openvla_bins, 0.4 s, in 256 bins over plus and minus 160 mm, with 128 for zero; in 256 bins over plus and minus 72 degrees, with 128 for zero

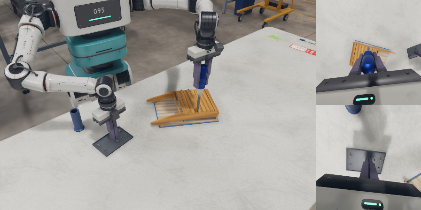R -189 135 1091, 2 78 62, 69 -46 56, 2. L 176 -91 1044, 1 78 62, -85 34 -41, 37. Base. Camera 809, 0 -77 -63

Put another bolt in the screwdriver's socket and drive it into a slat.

128 128 128 128 128 128 0 127 128 127 128 128 128 54 128 128 128
